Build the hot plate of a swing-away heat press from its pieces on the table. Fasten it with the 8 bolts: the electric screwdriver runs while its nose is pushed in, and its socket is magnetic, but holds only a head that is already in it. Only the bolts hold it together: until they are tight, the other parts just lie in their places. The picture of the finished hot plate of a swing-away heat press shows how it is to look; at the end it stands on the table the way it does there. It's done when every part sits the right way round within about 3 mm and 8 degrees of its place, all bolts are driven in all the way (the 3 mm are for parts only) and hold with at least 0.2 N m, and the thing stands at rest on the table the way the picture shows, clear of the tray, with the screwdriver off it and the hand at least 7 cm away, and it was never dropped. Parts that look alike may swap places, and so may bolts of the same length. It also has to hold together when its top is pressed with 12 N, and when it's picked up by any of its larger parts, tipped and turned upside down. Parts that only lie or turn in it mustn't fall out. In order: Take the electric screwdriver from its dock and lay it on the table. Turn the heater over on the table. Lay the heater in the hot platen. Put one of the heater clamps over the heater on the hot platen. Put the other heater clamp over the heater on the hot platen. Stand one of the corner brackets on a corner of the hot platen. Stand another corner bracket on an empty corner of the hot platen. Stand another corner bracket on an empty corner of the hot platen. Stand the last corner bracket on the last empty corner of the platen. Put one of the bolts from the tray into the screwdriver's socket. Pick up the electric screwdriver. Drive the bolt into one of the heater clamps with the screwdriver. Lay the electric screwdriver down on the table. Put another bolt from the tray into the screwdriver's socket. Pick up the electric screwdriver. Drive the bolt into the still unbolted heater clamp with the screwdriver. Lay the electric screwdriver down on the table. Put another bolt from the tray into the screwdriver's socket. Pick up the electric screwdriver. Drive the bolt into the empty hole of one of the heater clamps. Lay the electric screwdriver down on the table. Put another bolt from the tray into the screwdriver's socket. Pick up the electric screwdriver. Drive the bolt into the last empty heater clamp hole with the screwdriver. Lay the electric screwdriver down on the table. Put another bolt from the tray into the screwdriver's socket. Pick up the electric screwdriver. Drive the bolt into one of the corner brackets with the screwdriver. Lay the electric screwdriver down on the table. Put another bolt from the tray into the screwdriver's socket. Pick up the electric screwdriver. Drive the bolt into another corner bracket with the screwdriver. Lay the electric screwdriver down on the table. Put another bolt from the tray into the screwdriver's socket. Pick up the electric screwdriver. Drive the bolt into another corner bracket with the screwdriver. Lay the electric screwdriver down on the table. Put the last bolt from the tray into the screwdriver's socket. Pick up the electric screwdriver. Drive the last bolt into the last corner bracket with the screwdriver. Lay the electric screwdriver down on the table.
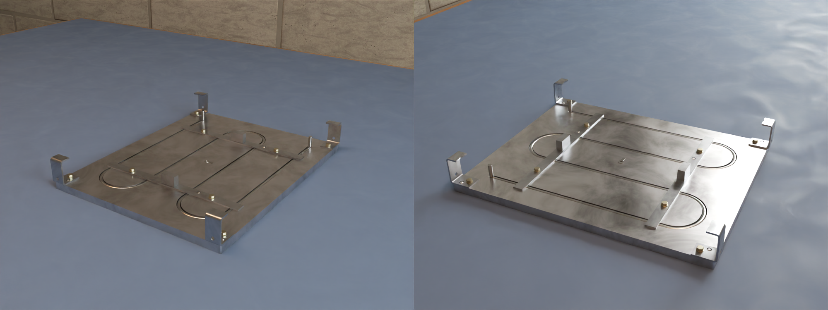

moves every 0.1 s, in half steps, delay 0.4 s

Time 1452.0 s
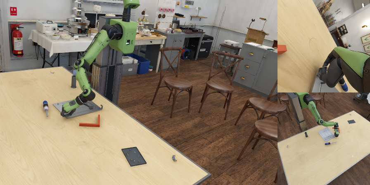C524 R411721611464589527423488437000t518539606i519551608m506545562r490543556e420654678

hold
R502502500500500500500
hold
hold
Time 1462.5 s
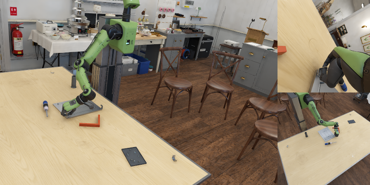C524 R411719611464589527423488437000t518539606i519551608m506545563r490542556e420654678

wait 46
R498502502502500500500
R494506501506500501500
R494508501
hold
R500504502
R500504502
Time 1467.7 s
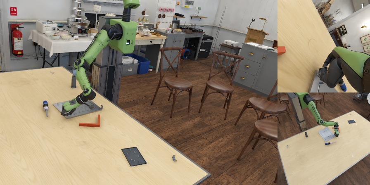C524 R411719611463589527423488437000t518539606i519551608m506545563r489543556e420654678

hold
R500502500500500500500
R502502498
R504502499
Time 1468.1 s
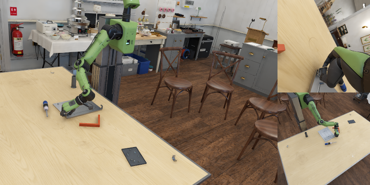C524 R410720611463588529423489437000t518539606i519551608m506545563r489543556e421654677

hold
R502502500500500500500
R504502501
hold
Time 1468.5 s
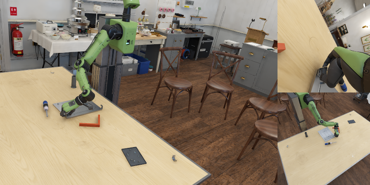C524 R410721611464588529423489437000t518539606i519551608m506545563r489543556e421654677

hold
R502502498
R504502499500500500500
hold
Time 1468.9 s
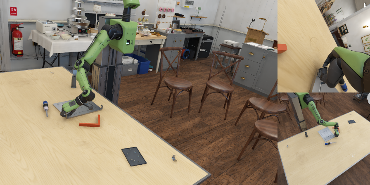C524 R411721611464589529423490437000t517539606i519551608m506545563r489543556e421654677

R502500500t502508496
R500500502i502491494
hold
hold
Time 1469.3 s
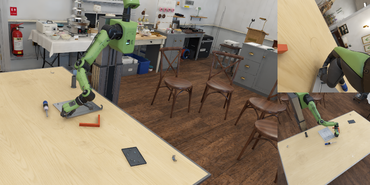C524 R411721611464589529423490437000t517539606i519551608m506545563r489543556e422654677

hold
hold
hold
hold
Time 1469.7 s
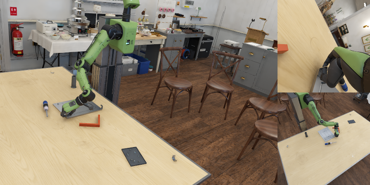C524 R411721611464589529423490437000t517540605i519551608m506545563r489543556e422654677

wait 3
Rt501504498i501495497
Rt500501500i500499500
Rt500499500i500501500
Rt500497500i500503500
Rt500495501i500504500
R498500500t500494501i499508500m500499502r500499502
Rt500496500m500499506r500499505
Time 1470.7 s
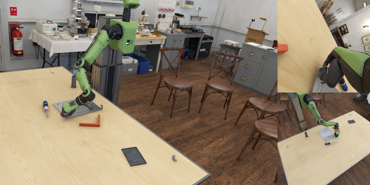C524 R411721611464589529423490437000t517539606i519552608m506545563r489543556e422654677

Rt500499500i499504500m500498507r501498507
Rt501501500m500499507r501498506
Rm500500502r500499505
Rm500500502r500500503
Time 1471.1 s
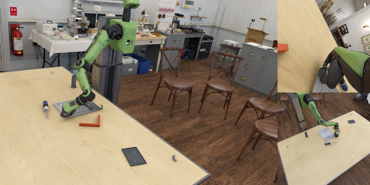C524 R411721611464589529423490437001t517535606i519557608m506544563r489543556e422654677

Rm500500502r500500502
hold
Rm500501502
Rm500501502
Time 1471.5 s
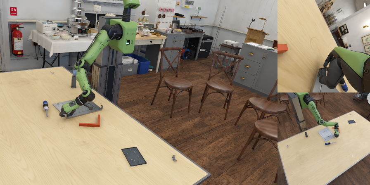C524 R411721611464589529423490437003t517534606i518561608m506543571r490540564e421654677

Ri500499499m500501502
Rm500501502
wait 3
Rm500500499
hold
hold
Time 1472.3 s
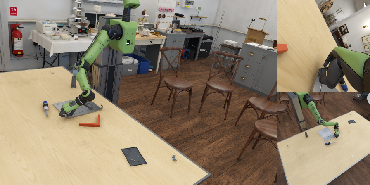C524 R411721611464589529423490437003t518534606i518560608m506544575r490540566e421654677

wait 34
Rt500493500i499506500
Rt499488499i498514500
Rt499488501
Rt499491502
Rt500495501
Rt500498499
hold
